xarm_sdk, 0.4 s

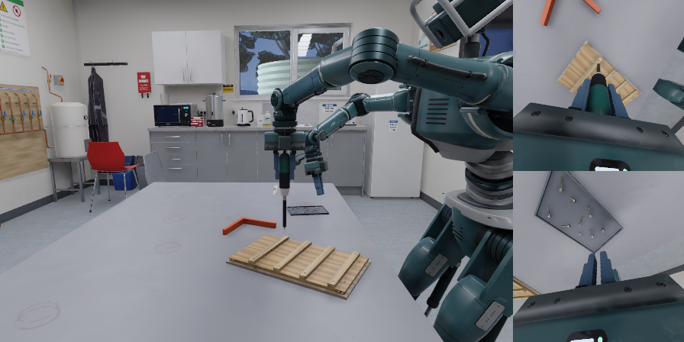R 371 -314 78, -19 17 -97, -46 -89 -7, 9. L 514 24 213, 0 -1 -100, -100 1 0, 30. Base. Camera 529 948 404, 7 -98 -19, -100 -7 -1
right.set_servo_cartesian([371.0, -314.0, 77.6, -175.9, 14.5, -26.4])
right.set_gripper_position(66)
left.set_servo_cartesian([514.3, 24.0, 213.3, 179.8, -0.3, -90.7])
left.set_gripper_position(236)
base.move(0.0, 0.0, 0.0)

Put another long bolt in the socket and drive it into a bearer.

right.set_servo_cartesian([364.1, -322.9, 47.1, -180.0, 15.0, -33.9])
right.set_gripper_position(143)
left.set_servo_cartesian([514.2, 24.1, 214.3, 179.8, -0.3, -90.7])
left.set_gripper_position(0)
